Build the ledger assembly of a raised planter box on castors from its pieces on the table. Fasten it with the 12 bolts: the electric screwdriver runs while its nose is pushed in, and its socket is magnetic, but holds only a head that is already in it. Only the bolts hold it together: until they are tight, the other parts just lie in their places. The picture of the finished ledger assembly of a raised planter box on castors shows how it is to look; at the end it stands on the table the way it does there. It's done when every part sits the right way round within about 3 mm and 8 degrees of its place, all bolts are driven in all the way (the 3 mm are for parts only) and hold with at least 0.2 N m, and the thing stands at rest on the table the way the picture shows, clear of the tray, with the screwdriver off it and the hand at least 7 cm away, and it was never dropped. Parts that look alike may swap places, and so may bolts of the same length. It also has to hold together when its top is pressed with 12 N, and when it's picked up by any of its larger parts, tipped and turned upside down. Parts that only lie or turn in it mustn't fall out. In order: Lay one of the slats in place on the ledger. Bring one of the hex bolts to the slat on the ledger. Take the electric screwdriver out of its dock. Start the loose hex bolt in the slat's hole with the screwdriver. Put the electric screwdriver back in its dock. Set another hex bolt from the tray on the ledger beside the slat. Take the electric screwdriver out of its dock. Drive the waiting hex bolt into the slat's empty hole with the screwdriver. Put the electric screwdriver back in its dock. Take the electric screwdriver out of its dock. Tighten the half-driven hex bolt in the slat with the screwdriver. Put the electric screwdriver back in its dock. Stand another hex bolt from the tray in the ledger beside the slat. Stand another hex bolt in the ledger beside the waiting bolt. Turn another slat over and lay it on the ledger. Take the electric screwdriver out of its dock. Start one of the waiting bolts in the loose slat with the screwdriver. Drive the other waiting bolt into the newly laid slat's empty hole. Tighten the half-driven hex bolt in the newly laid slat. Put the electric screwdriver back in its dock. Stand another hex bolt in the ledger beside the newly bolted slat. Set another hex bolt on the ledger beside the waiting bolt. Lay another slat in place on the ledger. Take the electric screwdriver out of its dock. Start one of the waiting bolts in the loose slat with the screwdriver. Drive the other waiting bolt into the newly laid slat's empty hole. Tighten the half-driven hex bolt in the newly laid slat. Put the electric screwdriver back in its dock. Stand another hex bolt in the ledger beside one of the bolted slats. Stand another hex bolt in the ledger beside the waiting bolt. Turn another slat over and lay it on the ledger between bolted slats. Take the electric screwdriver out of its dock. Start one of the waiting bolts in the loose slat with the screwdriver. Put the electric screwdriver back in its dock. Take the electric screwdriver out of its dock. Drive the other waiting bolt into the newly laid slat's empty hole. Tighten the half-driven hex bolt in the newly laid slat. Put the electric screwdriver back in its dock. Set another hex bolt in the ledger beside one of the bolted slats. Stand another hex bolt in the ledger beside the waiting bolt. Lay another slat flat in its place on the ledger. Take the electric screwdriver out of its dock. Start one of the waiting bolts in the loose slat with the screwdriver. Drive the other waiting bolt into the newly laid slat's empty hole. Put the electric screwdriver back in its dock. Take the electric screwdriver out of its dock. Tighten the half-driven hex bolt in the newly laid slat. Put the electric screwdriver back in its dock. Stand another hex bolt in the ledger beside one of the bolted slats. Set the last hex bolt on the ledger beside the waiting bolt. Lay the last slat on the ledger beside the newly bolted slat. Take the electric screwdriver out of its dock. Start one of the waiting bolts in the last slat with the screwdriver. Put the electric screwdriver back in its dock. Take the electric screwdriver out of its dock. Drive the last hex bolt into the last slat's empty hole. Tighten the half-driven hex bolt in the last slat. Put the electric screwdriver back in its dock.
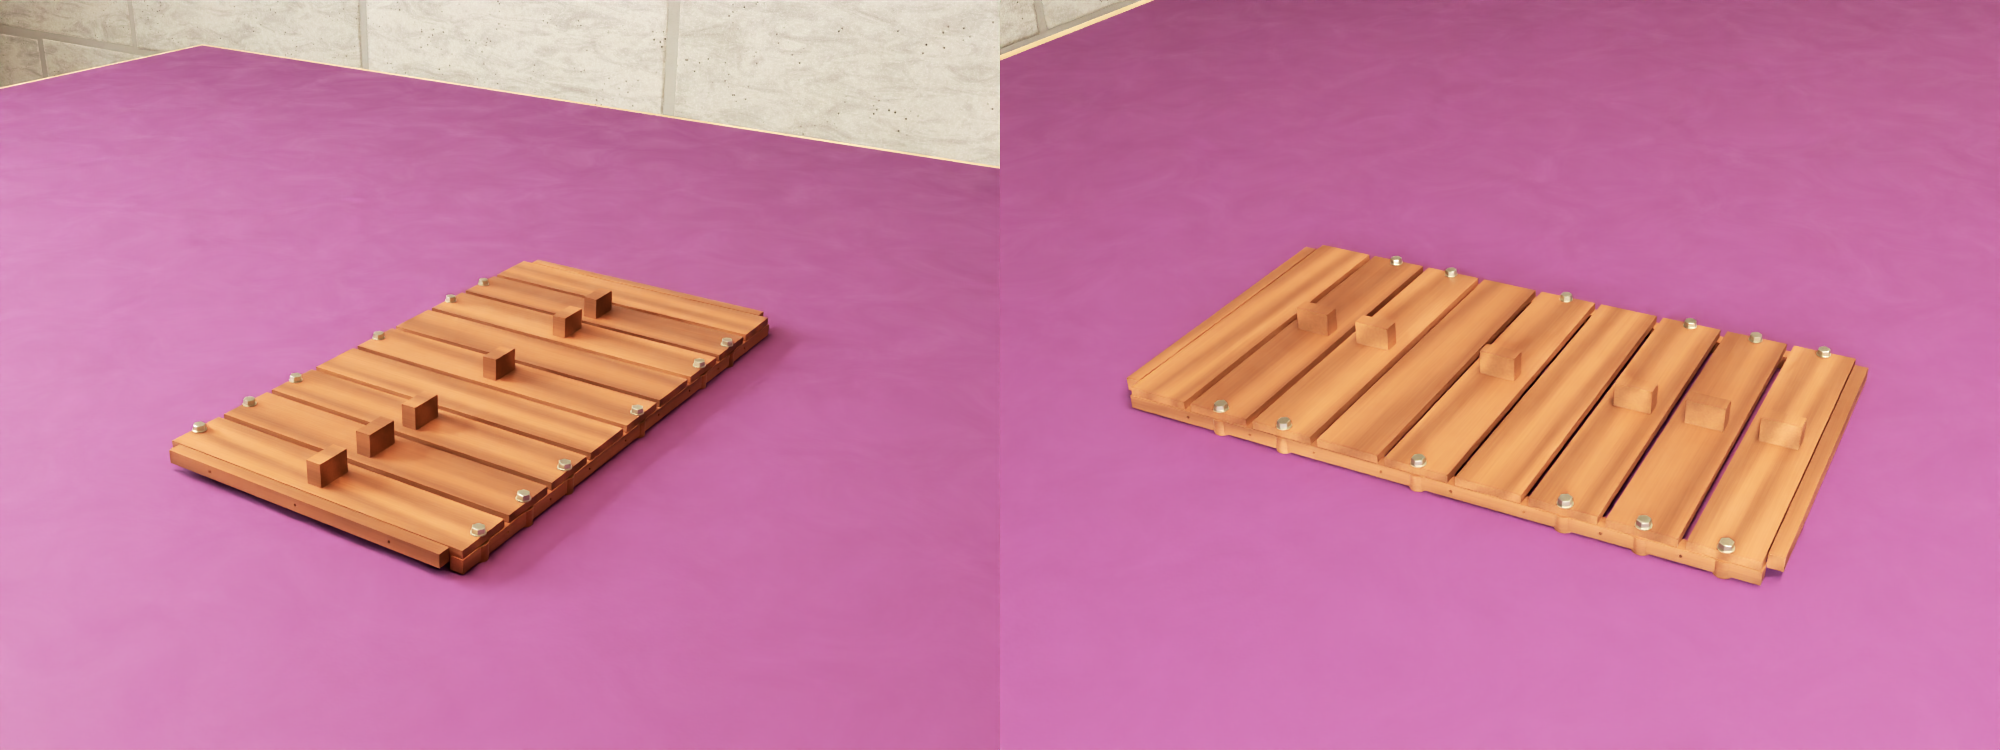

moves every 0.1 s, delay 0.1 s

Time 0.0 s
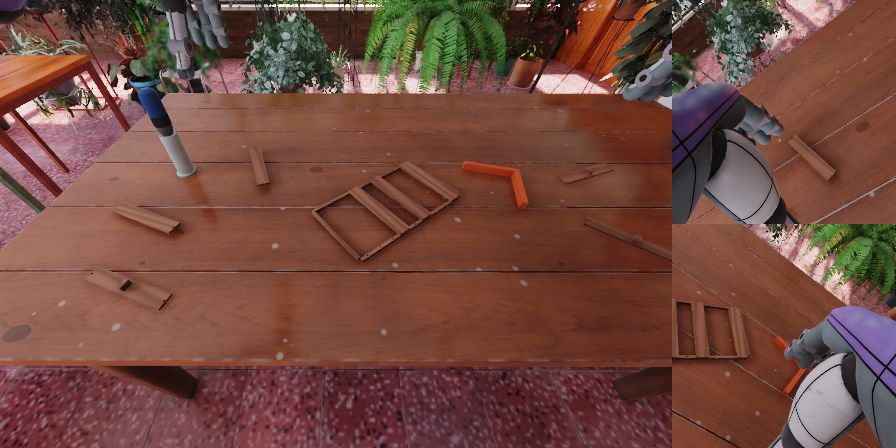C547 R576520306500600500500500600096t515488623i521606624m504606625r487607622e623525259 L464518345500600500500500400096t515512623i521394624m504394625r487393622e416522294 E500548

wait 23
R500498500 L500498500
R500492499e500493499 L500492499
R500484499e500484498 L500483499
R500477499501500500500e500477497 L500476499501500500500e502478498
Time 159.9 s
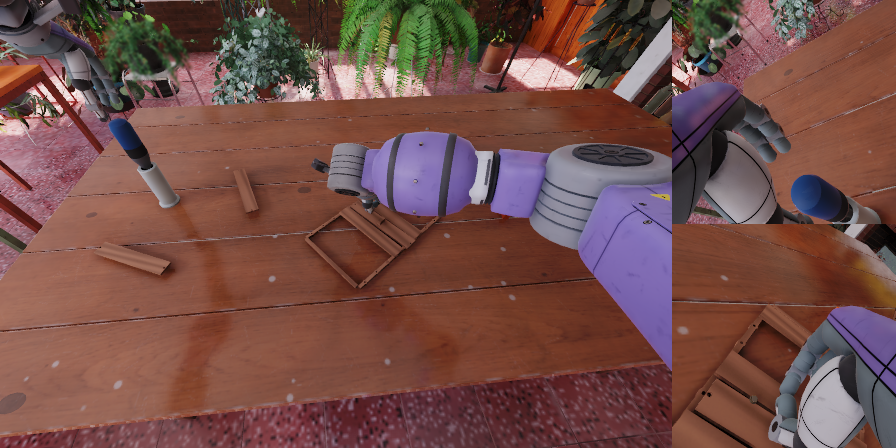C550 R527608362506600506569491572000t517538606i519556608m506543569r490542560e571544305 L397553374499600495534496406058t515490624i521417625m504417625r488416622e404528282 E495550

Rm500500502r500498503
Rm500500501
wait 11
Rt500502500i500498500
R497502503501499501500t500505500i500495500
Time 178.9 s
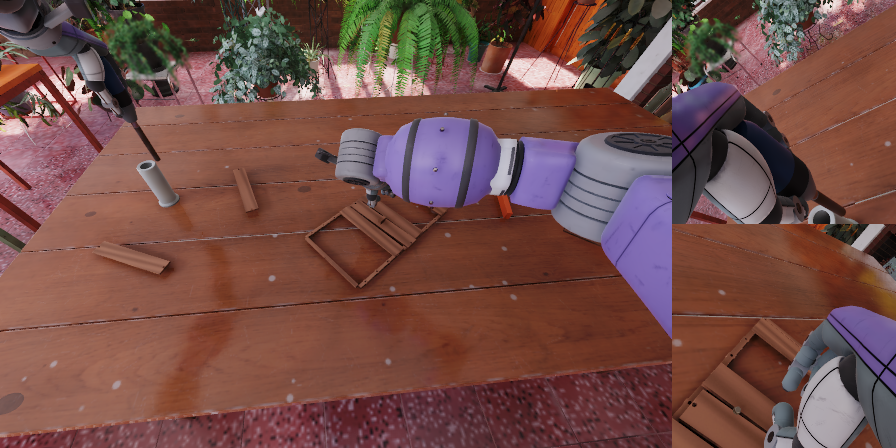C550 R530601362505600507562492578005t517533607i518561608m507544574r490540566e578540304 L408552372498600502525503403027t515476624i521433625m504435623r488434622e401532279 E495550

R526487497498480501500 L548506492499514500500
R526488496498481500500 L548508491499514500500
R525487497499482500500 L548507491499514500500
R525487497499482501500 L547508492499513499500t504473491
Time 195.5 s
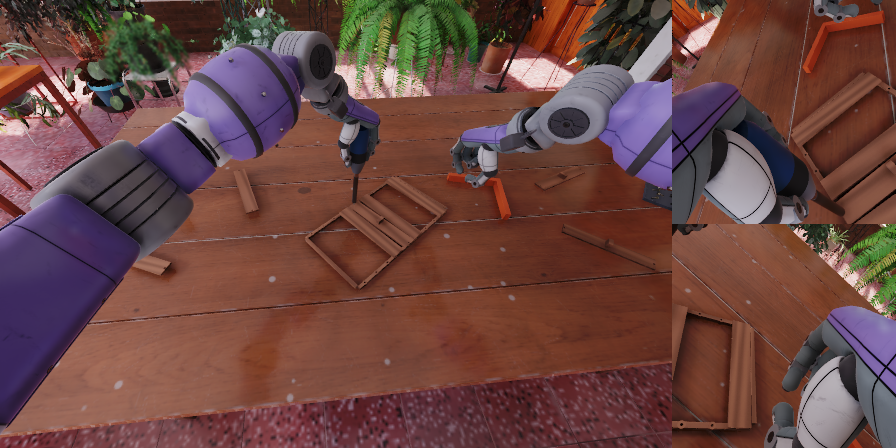C550 R567583358500600500470500596005t517533607i518561608m507544574r490540566e618526274 L514579370498600499419498442027t516476624i520433624m504436623r488434622e451542300 E495550

L500499500
hold
Lt502474491
hold
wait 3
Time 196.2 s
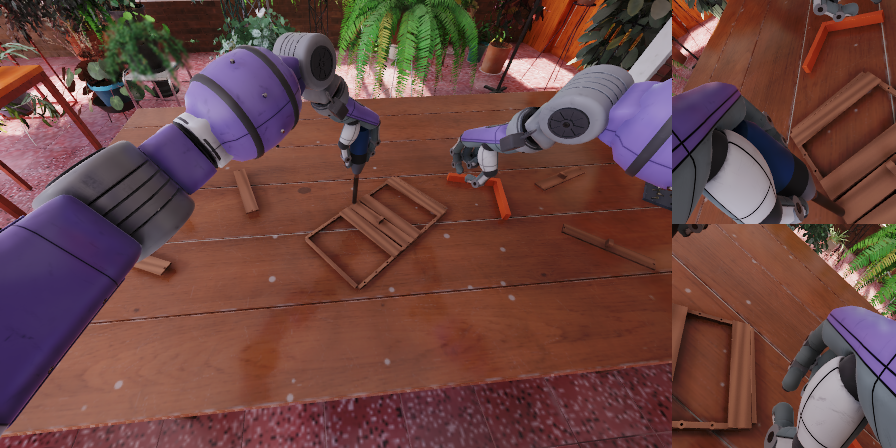C550 R567583358500600500470500596005t517533607i518561608m507544574r490540566e618526274 L514580370498600499419497442027t515476624i520433624m504436623r488434622e451542300 E495550

hold
L500498500
hold
L501497500
hold
L501498501
hold
L500500500
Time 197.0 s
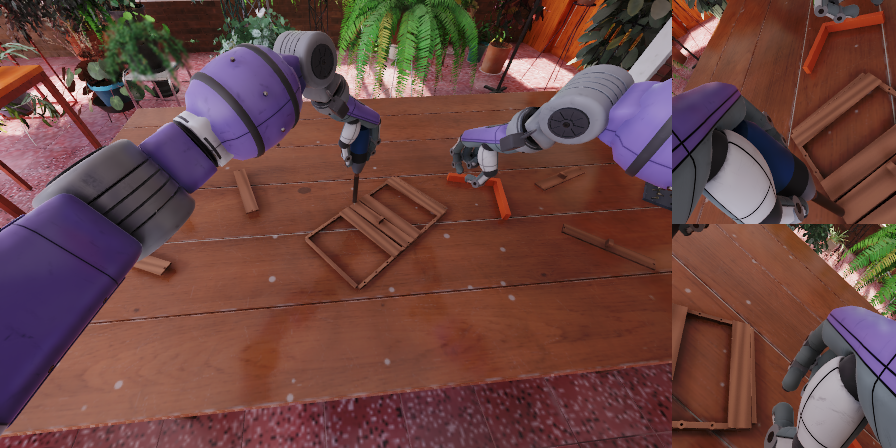C550 R567583358500600500470500596005t517533607i518561608m507544574r490540566e618526274 L514579370498600499419497442027t515476624i520433624m504436623r488434622e451542300 E495550

hold
L499501499
L500502500m500504498
L500502500
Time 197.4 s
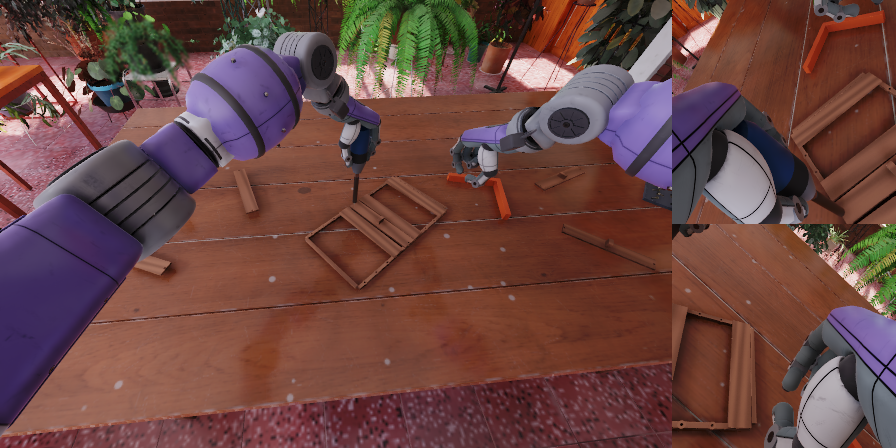C550 R567583358500600500470500596005t517533607i518561608m507544574r490540566e618526274 L514580370498600499419498442027t515476624i520433624m504436623r488434622e451542300 E495550

L500499500t502474492
hold
L500499500
hold
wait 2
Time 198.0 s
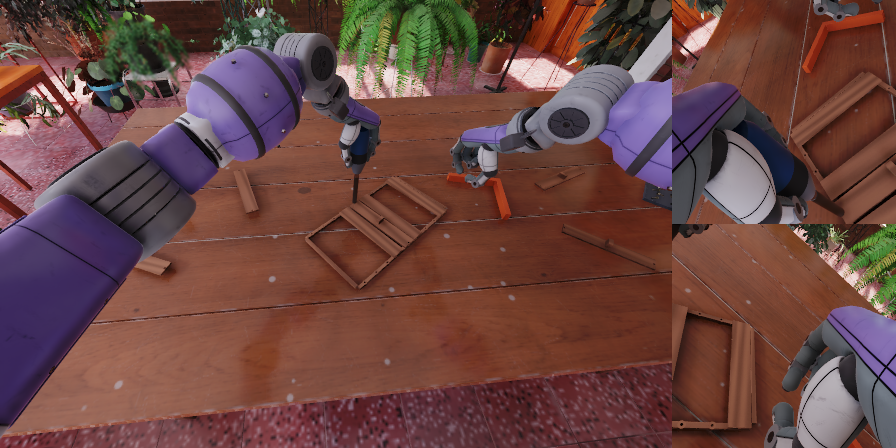C550 R567583358500600500470500596005t517533607i518561608m507544574r490540566e618526274 L514580370498600499419498442026t515476624i520433624m504436623r488434622e451542300 E495550

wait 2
L500501500
L500503500
L500504499
L500505500
L499505500
hold
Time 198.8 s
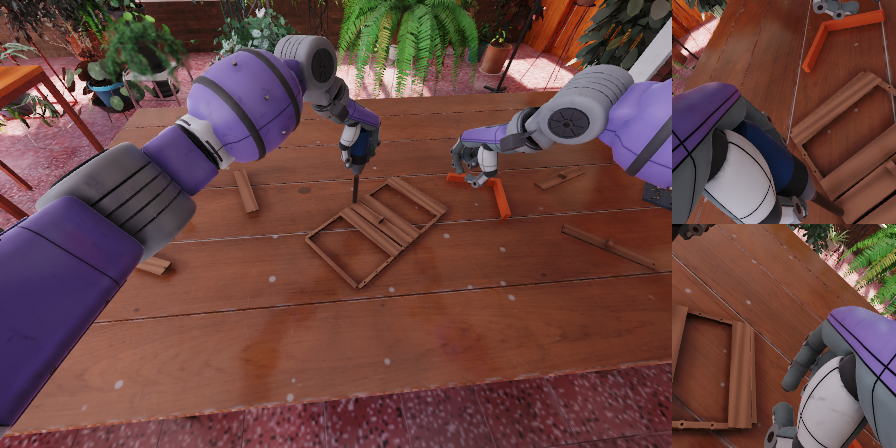C550 R567583358500600500470500596005t517533607i518561608m507544574r490540566e618526274 L514580370498600499419498442026t515476624i520433624m504436623r488434622e452543300 E495550

hold
L500505500
hold
hold
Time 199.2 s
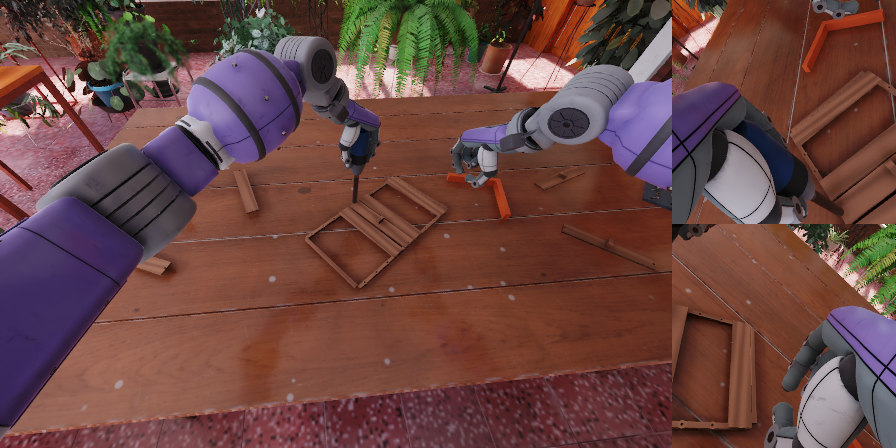C550 R567583358500600500470500596005t517533607i518561608m507544574r490540566e618526274 L514581370498600499419498442026t515476624i520433624m504436623r488434622e451543300 E495550

hold
hold
hold
hold
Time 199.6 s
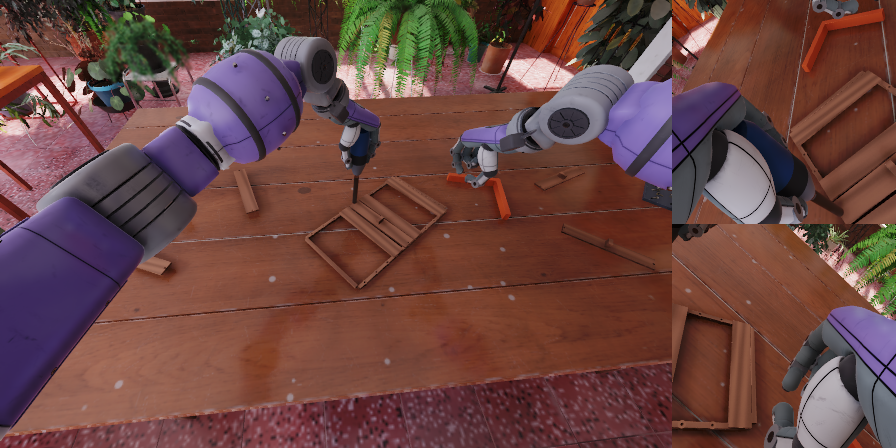C550 R567583358500600500470500596005t517533607i518561608m507544574r490540566e618526274 L514581370498600499419498442026t515476624i520433624m504436623r488434622e452543300 E495550

hold
hold
L500502500
L499500500500500499500
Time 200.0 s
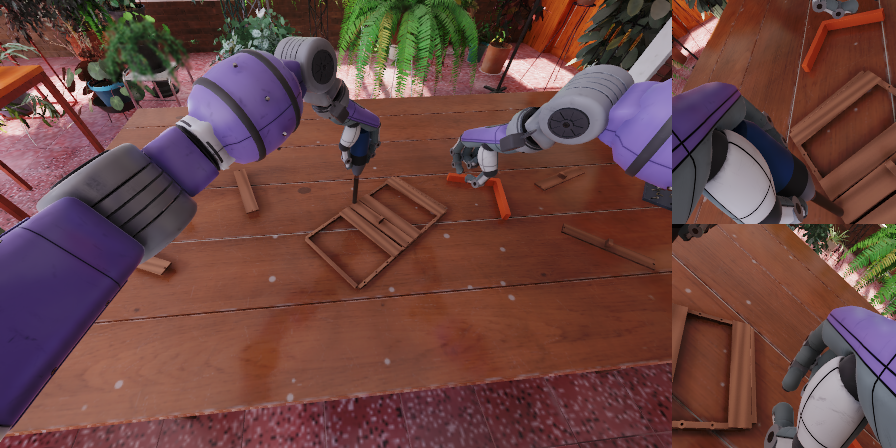C550 R567583358500600500470500596005t517533607i518561608m507544574r490540566e618526274 L514581370498600499419498442026t515476624i520433624m504436623r488434622e452543300 E495550

L493501499500500494500
L485503499501500488500
L480505498501500484500i500517495
L477506497501500482500
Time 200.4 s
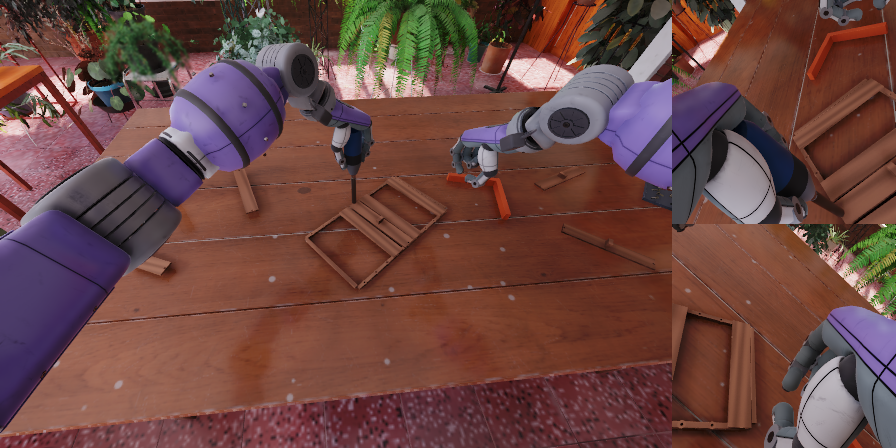C550 R567583358500600500470500596005t517533607i518561608m507544574r490540566e618526274 L511580370509600500419507442026t515476624i520433624m504436623r488434622e446546298 E495550

L476508497502500481500
L477509497502500481500
L480510497501500483500
L483509498501500485500
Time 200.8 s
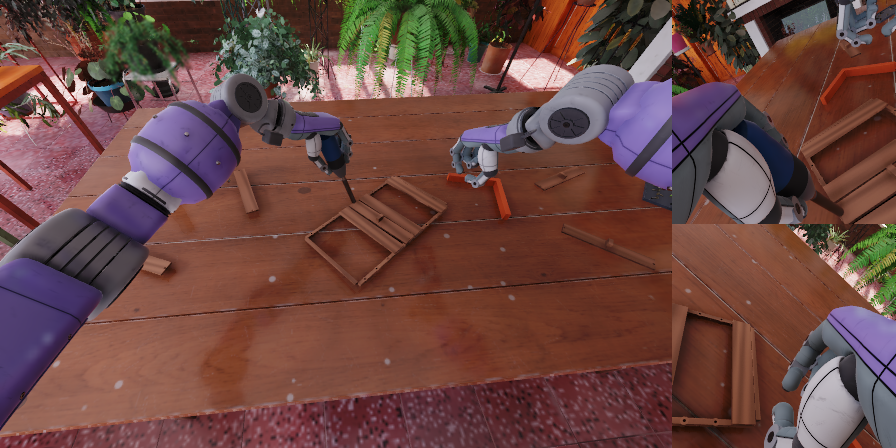C550 R567583358500600500470500596005t517533607i518561608m507544574r490540566e618526274 L502582369535593503424531442026t514475624i521433625m504436623r488434622e435557291 E495550

L491504499i500518494
L498499500
L507492500499501505500
L514485501498500511500t504474491i499517494
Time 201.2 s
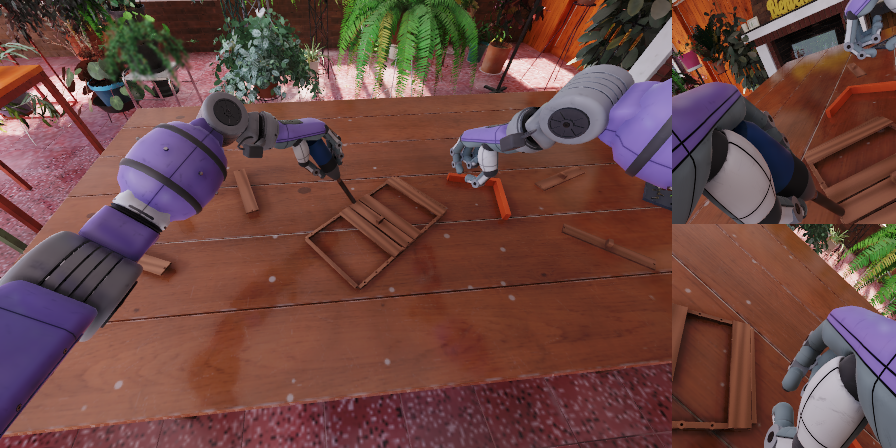C550 R567583358500600500470500596005t517533607i518561608m507544574r490540566e618526274 L499583368544590504427538443026t514476624i522433625m504435623r488434622e432562288 E495550

L520479503498500516500
L523480505498500518500
L524484505499500519500
L523491503499500519500
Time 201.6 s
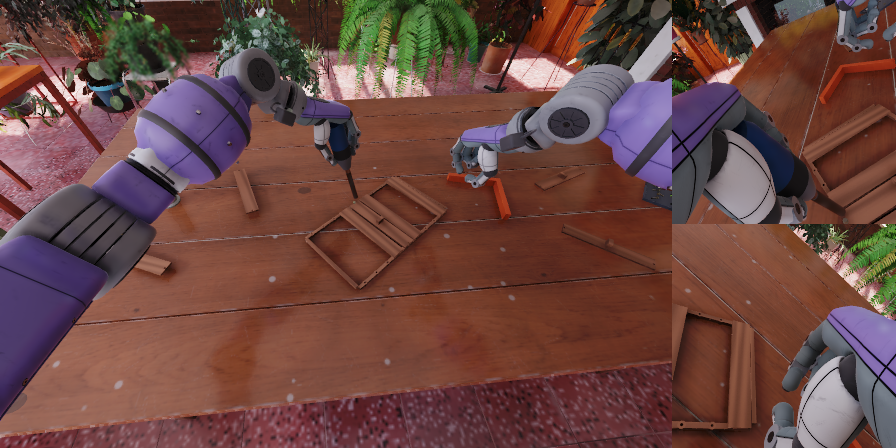C550 R567583358500600500471500596005t517533607i518561608m507544574r490540566e618526274 L507576370522598501421518442026t514475624i521433624m504435623r488434622e438551295 E495550

L521494502499500517500
L517496502499500514500
L509497501499500508500
L504498500t504474492
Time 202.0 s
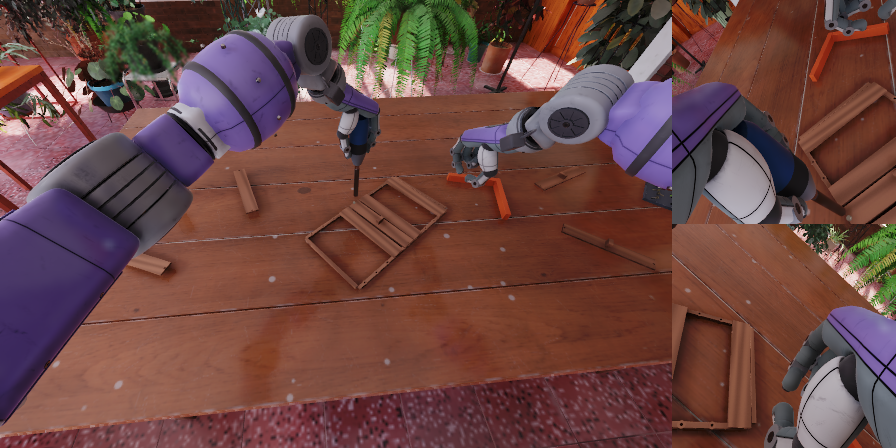C550 R567583358500600500471500596005t517533607i518561608m507544574r490540566e618526274 L514575371499600499418498442026t514475624i521433624m504435623r488434622e451540300 E495550

L500499500
hold
hold
Lt504474491
L500497500
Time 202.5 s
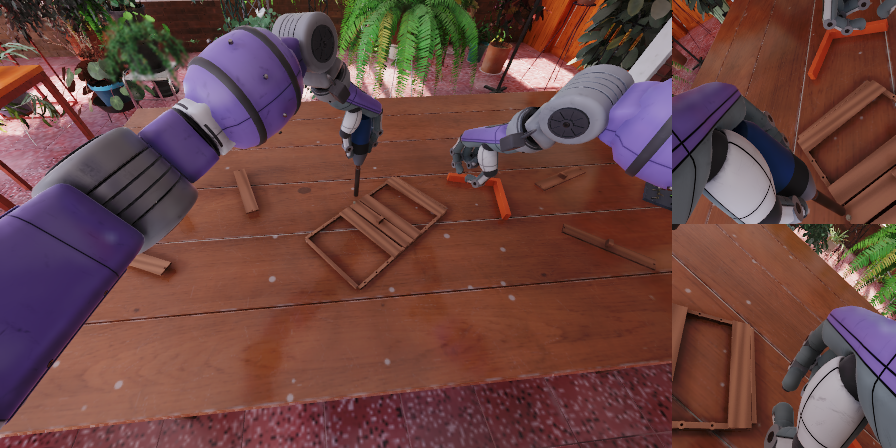C550 R567583358500600500470500596005t517533607i518561608m507544574r490540566e618526274 L515574371498600498419497442026t515475624i521433624m504435623r488434622e453539300 E495550

L499488500
L495478501500499500500i499518494
L482471501500495500500e484486501
L469470502500490500500
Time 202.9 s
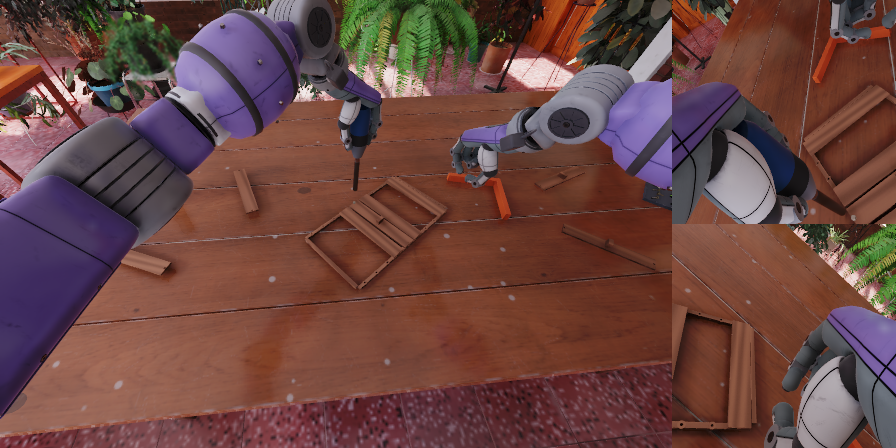C550 R567583358500600500470500596005t517533607i518561608m507544574r490540566e618526274 L513568371498600498419498441026t515475624i521433624m504436623r488434622e452537301 E495550

L461471501500487500500
L459472500500486500500
L456476500500486500500
L454481500500486500500
